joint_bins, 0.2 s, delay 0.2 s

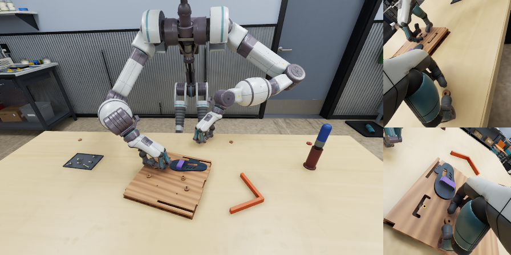R joints 57 29 -36 93 65 -76 -41, 706 -86 21, 1 -1 -100, 26 97 -1, 14, tips 24 34 133, 26 82 135, 9 54 92. L joints 51 58 -62 131 34 -53 25, 483 118 5, 0 1 -100, -71 70 0, 10, tips 24 -37 132, 26 -80 134, 9 -54 89. Torso joints 466. Base. Camera 1233 127 550, -85 -9 -52, -8 100 -3

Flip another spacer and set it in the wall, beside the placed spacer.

128 128 128 128 128 128 128 31 128 128 128 128 128 128 128 128 128 128 128 128 127 127 128 128 26 128 128 128 128 128 128 128 128 128 128 128 128 128
